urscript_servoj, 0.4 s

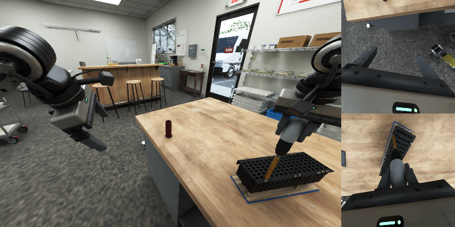R joints 130 46 -113 100 -77 90 -100, 467 -243 280, 20 -12 -97, 51 86 0, 35. L joints 97 76 -58 134 -83 103 -1, 347 280 290, 42 0 -91, -78 -51 -36, 108. Torso joints 335. Base. Camera 129 22 478, 87 22 -45, 24 -97 0
servoj([2.2610, 0.8040, -1.9725, 1.7538, -1.3371, 1.5682, -1.7414]) # right
rq_move(175) # right
servoj([1.6851, 1.3281, -1.0181, 2.3466, -1.4558, 1.7939, -0.0185]) # left
rq_move(5) # left
set_torso([0.335])
set_base([0.000, 0.000, 0.0000])

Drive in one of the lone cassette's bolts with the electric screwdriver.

servoj([2.2528, 0.8096, -1.9747, 1.7687, -1.3455, 1.5594, -1.7306]) # right
rq_move(198) # right
set_base([0.000, 0.000, 0.0005])
